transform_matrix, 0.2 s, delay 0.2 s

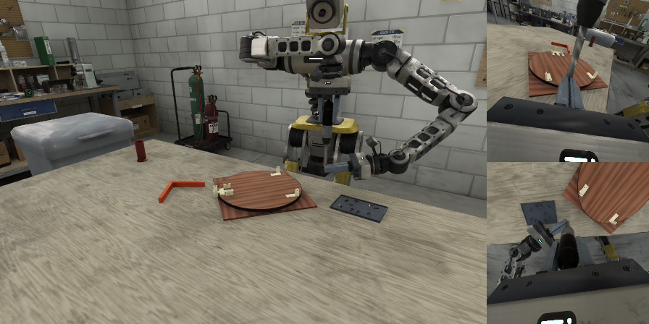R 395 118 269, 0 1 -100, 0 -100 -1, 31. L 391 130 99, 31 -94 -16, -95 -31 0, 2. Base. Camera 1280 328 481, -80 -47 -37, -49 87 -4
right matrix: 1.000 0.003 -0.002 0.395 0.003 -1.000 0.011 0.118 -0.002 -0.011 -1.000 0.269; gripper: 0.031
left matrix: 0.049 -0.950 0.308 0.391 -0.149 -0.312 -0.938 0.130 0.988 0.001 -0.157 0.099; gripper: 0.002
base: 0.000 0.000 0.000

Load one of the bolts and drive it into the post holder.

right matrix: 1.000 0.002 0.001 0.393 0.002 -1.000 0.008 0.118 0.001 -0.008 -1.000 0.270; gripper: 0.021
left matrix: 0.047 -0.950 0.309 0.391 -0.141 -0.313 -0.939 0.130 0.989 0.001 -0.149 0.101; gripper: 0.000
